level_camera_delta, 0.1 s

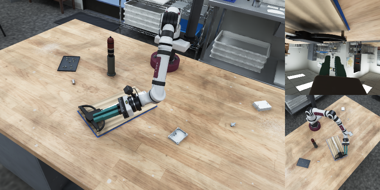R -127 612 557, -91 33 -25, 26 -2 -97, 10. Camera 1448, 5 66 75, 100 -8 0

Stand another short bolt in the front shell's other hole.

R477500544502535484500
